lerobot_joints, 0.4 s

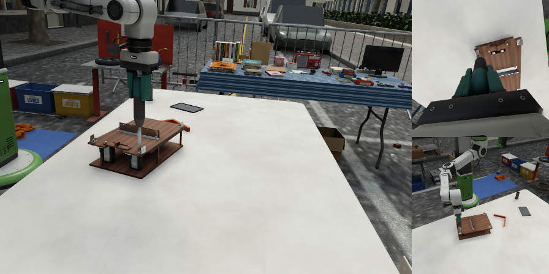R joints 78 78 -88 60 -101 86 90, 763 -421 1016, 0 0 -100, -95 30 0, 32. Torso joints 547. Base. Camera 1051 -1332 1266, -9 93 -36, 99 13 7
{"j1.pos": 77.8, "j2.pos": 78.1, "j3.pos": -88.2, "j4.pos": 59.9, "j5.pos": -101.4, "j6.pos": 85.9, "j7.pos": 90.0, "grip.pos": 34, "t1.pos": 546.8, "forward.pos": 0.0, "left.pos": 0.0, "turn_left.pos": 0.0}

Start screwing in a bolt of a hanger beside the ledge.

{"j1.pos": 78.3, "j2.pos": 78.9, "j3.pos": -86.0, "j4.pos": 61.5, "j5.pos": -101.9, "j6.pos": 88.5, "j7.pos": 90.7, "grip.pos": 0, "t1.pos": 546.8, "forward.pos": 0.0, "left.pos": 0.0, "turn_left.pos": 0.0}
